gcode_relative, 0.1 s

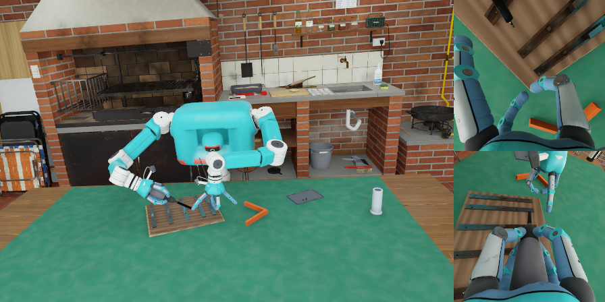R 524 -144 878, -13 83 -54, 89 -13 -43, 22, tips 0 -17 123, 16 0 123, 0 19 122, -19 0 123. L 512 62 819, 4 -9 -100, -89 -45 1, 9, tips 0 11 111, 95 0 109, 0 -11 111, -96 0 109. Base. Camera 1813 335 1543, -93 -14 -33, -13 99 -7

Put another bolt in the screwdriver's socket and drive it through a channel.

T1 G91 G1 X-16.9 Y-9.0 Z11.9 A-7.8 B-1.2 C-0.1 S7.6
T1 M100 (index) 0.0 0.0 -1.0
T1 M100 (middle) 0.0 0.0 -1.0
T2 G91 G1 X-6.2 Y16.1 Z2.1 A0.1 B0.7 C8.9 S9.5
T2 M100 (index) -0.6 0.0 1.4
